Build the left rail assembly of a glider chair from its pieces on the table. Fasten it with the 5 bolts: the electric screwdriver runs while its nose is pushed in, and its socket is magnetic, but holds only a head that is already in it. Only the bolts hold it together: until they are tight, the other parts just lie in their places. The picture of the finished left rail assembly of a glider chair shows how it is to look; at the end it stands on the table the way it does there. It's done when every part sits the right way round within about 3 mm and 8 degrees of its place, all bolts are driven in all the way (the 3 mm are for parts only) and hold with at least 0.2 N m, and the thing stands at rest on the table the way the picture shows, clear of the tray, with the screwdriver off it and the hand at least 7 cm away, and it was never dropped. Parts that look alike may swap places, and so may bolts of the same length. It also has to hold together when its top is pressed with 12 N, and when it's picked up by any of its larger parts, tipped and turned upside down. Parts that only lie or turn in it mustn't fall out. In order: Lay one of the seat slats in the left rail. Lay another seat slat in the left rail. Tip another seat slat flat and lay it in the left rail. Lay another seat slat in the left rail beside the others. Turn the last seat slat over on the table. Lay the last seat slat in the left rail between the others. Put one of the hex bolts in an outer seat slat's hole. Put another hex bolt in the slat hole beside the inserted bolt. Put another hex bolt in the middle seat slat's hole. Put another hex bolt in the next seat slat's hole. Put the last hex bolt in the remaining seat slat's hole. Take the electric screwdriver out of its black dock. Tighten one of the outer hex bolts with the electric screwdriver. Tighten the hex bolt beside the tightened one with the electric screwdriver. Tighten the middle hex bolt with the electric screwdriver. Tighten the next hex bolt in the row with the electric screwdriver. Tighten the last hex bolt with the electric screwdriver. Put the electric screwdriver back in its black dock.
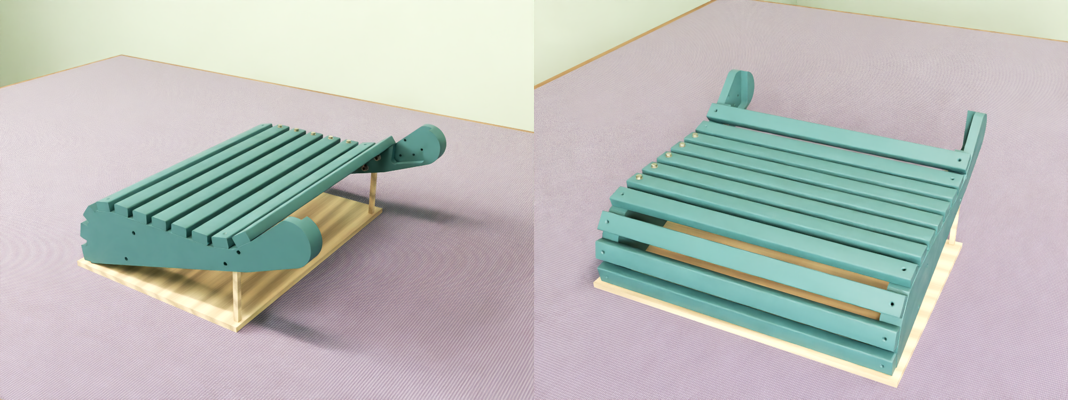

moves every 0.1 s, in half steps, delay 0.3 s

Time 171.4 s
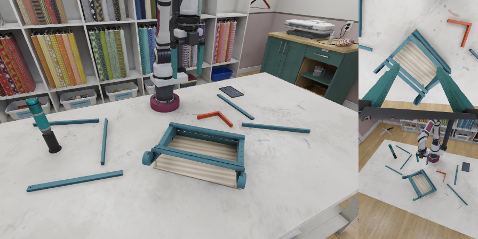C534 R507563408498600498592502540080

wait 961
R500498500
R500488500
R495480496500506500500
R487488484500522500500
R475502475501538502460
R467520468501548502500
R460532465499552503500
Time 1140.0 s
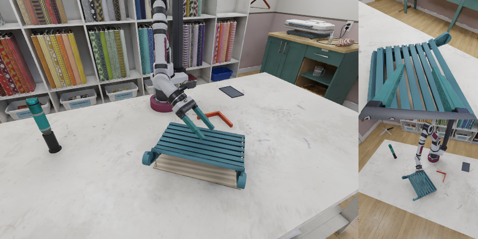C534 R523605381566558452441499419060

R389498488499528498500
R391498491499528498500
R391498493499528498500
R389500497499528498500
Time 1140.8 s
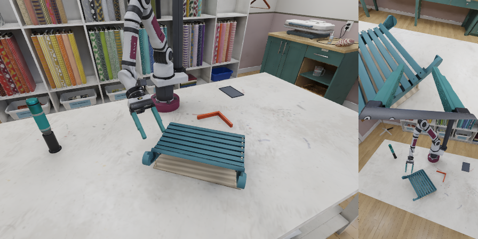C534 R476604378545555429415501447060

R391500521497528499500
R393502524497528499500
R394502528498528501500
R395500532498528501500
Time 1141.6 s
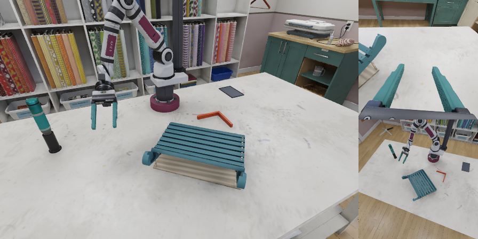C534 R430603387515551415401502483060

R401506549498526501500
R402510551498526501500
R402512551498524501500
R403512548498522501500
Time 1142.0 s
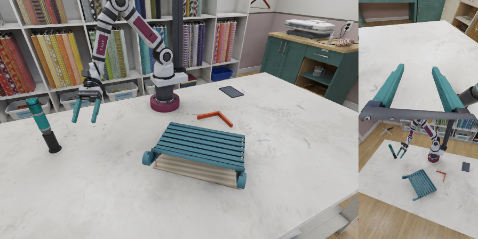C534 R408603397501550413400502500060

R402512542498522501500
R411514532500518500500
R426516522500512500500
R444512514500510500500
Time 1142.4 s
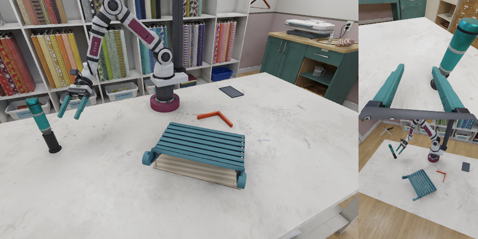C534 R388606407487548413401503516060

R464508508
R482504505
R494502501
hold
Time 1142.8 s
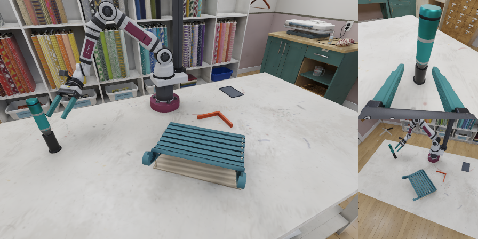C534 R374608411481548414403504524060

hold
hold
hold
hold
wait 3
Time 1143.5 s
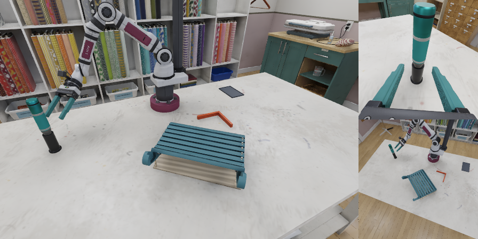C534 R372609412480548414403503525060

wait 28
R499500498500502500494
R496504488
R494508476
R489512458
R487512446
R486510449
R489504458498500501500
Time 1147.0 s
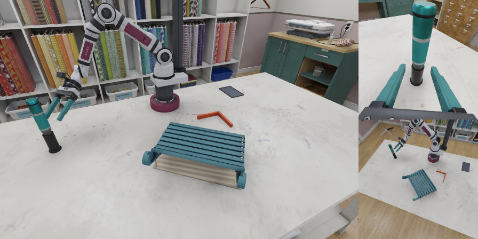C534 R371610409479548415403503525054

R492500473
R495500482
R497500490
hold
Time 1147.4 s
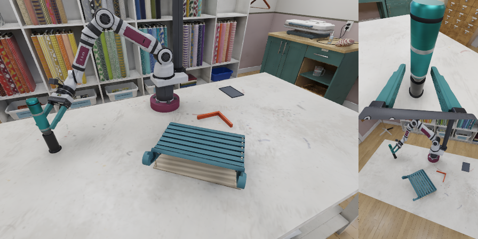C534 R369612398480548414403503525054

hold
R500500500500500500460
R500500500500500500460
R500500500500500500460
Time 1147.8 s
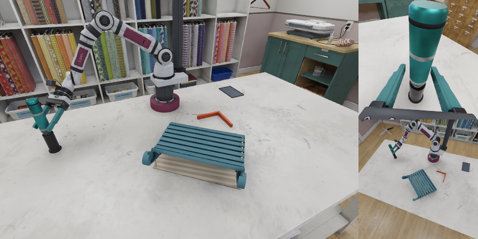C534 R368612396479547414403503525054

R501500502500500500460
hold
hold
hold
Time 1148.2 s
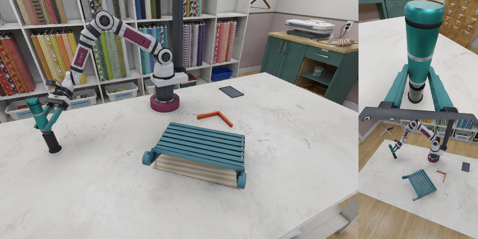C534 R368612396479547414403503525039

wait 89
R503498501
R501490502
R501476502
R498456501
R498438501
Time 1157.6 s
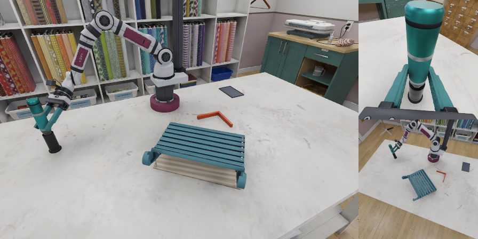C534 R368612396479547414403503525039

R498424501
R499416498
R504418491500498500500
R515426478498494501500
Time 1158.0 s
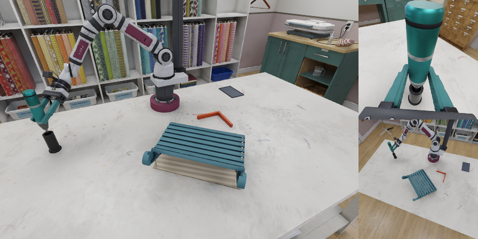C534 R368602396479548415403503525039

R539444454498486501500
R560460435498480501500
R574474426498476501500
R582484424497474499500
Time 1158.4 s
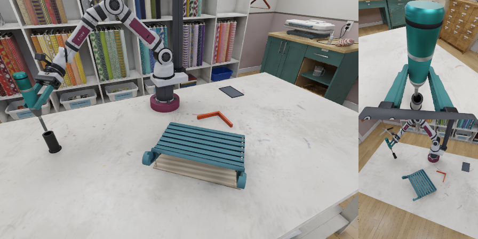C534 R370585393482548414403503522039

R584492425497474499500
R586494428497476499500
R589494434497476499500
R592494439497474499500
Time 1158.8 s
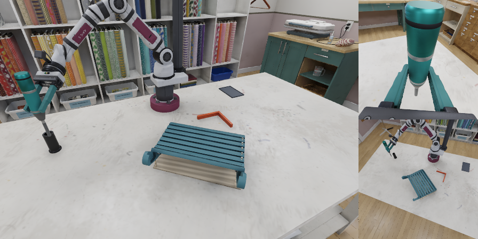C534 R387581377497547412400503505039

R594496442498474501500
R598496445498474501500
R598498449499476498500
R600498453499476498500
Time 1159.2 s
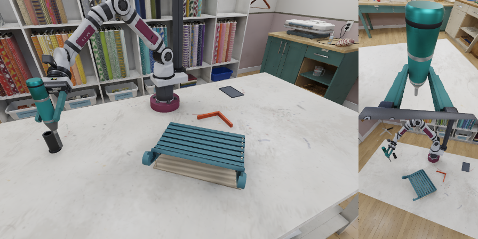C534 R406580363513547413401503487039

R602498458497474499500
R607498462497474499500
R609496466499476498500
R609496470499476498500
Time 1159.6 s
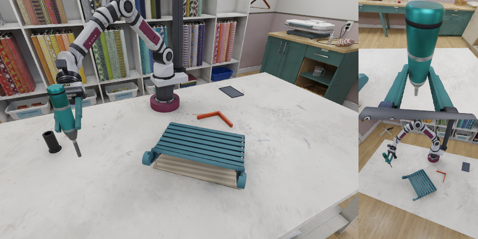C534 R427580352528547416405502469039

R610496477499474498500
R612496480499474498500
R610498484500476500500
R608500489500476500500
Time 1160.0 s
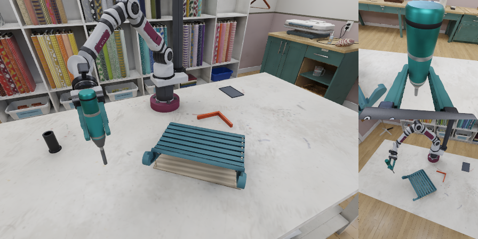C534 R451579345543546422412503453039

R610500493499474498500
R614500495499474498500
R615500502497476499500
R616498508497476499500
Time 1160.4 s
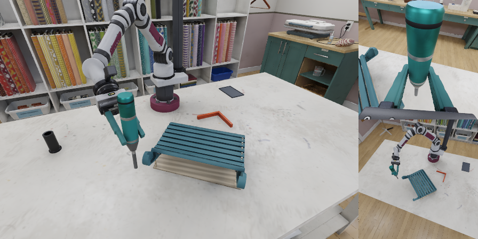C534 R474579342556547432422503438039

R614498513499476498500
R612500517502476499500
R609500521500474500500
R608498523499474498500
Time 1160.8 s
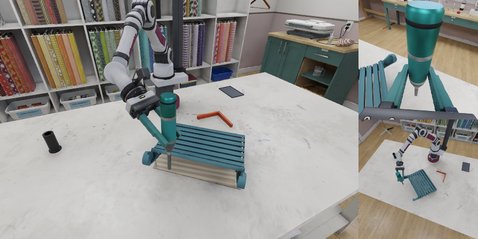C534 R499579342567546442434502425039

R608496528499476498500
R607496533500476500500
R605498539502476499500
R603498542501476497500
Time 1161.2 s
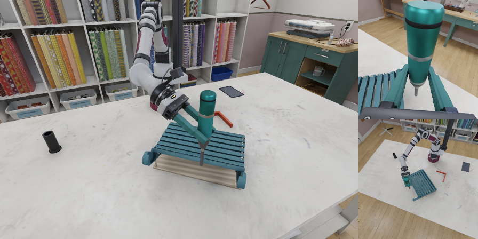C534 R523580347577547456449502414039

R592498539499478498500
R575500534500482500500
R553504526500486500500
R531508515499492498500
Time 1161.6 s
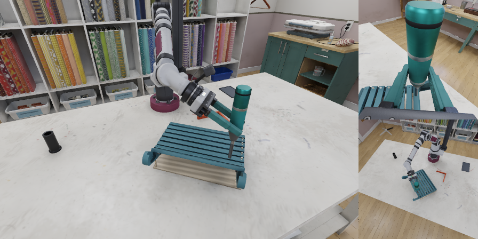C534 R545579355583547470464503407039

hold
R504500503
R500498500
hold
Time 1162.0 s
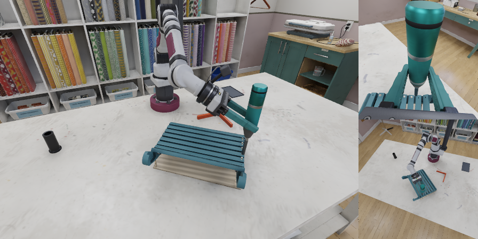C534 R555581360585547477472502404039

hold
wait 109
R500504500
R501514502
R499520503
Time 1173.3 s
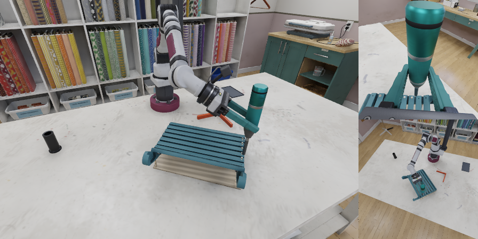C534 R555581359585547477472502404038

R499522503
R501516502
hold
hold
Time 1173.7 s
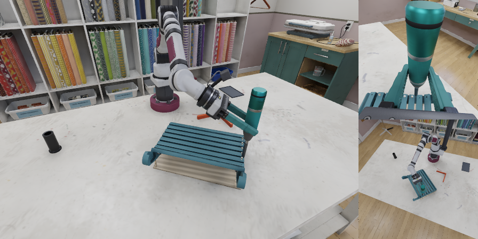C534 R556584360585547476472502404038

R497498499
hold
hold
hold
hold
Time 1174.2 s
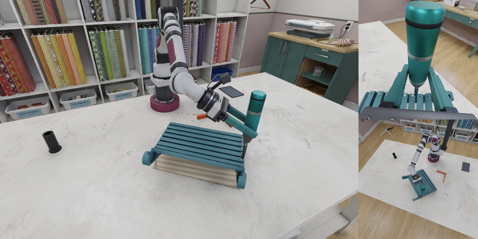C534 R556586360585547477472502404038

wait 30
R501498502
R503498505
R504500512
R502502512
R503504510502498499500
R501506506
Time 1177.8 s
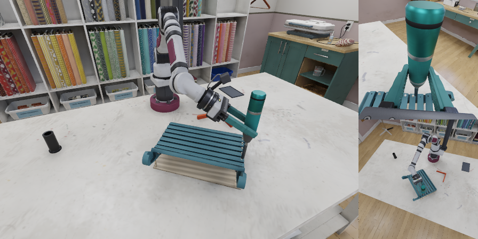C534 R556586361585547476472502404038

R501504502
R500502500
hold
R498500501
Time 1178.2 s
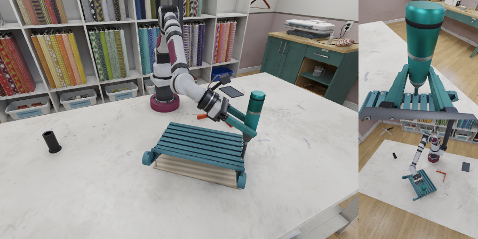C534 R556587362585547477473503404038

R497502499
hold
R500504500
hold
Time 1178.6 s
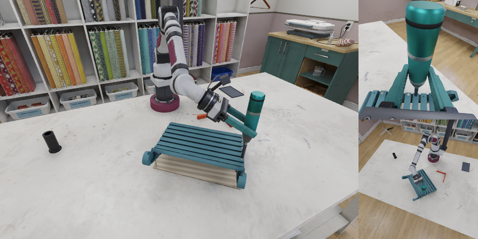C534 R556587362585547477473503404038

hold
R501502502
hold
hold
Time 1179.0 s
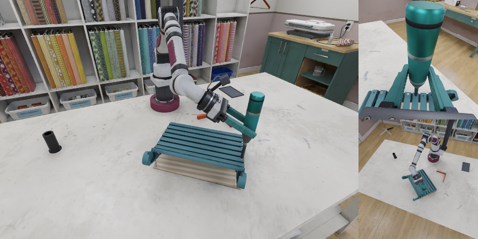C534 R556588362585547477473503404038

hold
hold
hold
hold
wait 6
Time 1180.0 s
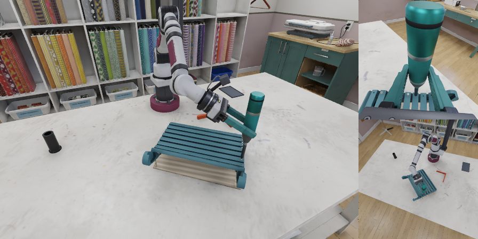C534 R556588362585547477473503404038

hold
hold
hold
hold
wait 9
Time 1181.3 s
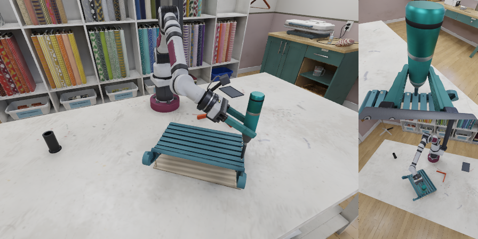C534 R556588362585547477473503404038

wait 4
R503500501
R503498501
hold
R500496500
R500494500
R500492500
R499492498
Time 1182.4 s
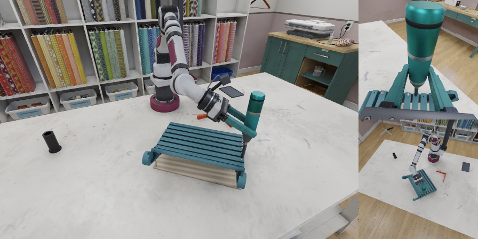C534 R557587363585547477473503404038

hold
R499496498
R499496498
R498498496
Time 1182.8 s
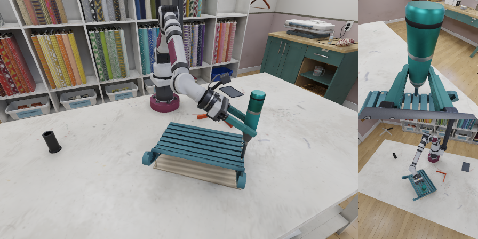C534 R557587362585547477473503404038

hold
hold
hold
hold
hold
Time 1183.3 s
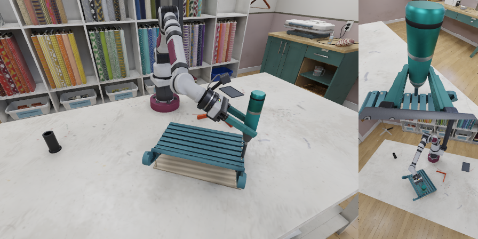C534 R556586362585547477473503404038

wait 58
R498496496
R496494493
R497494490
R496496488
hold
R499498498
hold
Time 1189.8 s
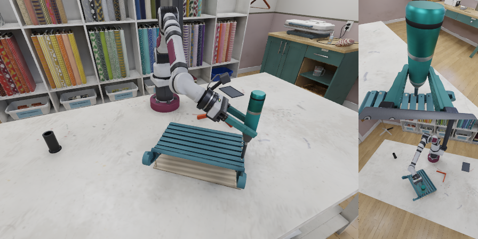C534 R556586361585547478473503404038

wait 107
R499498498500502500500
R499498498500506500500
R497498499500512500500
R497498499500516500500
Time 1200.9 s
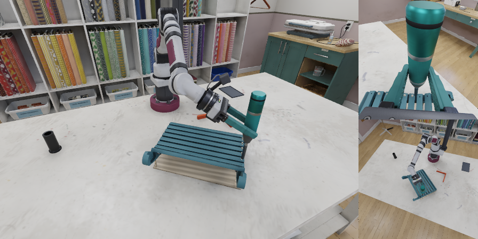C534 R556586360585547477473503404038

R497498499500520500500
R497498499500520500500
R497498499500516500500
R500496500500512500500
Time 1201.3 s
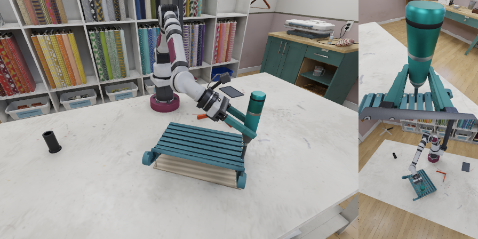C534 R555586359583547471465503406038

R500498500
hold
hold
hold
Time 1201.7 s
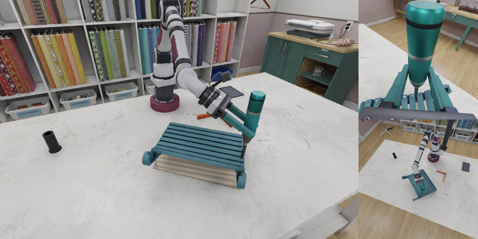C534 R555586359579547460454503411038

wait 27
R501498502
R504498507
R504500512
R504504512
R503506510
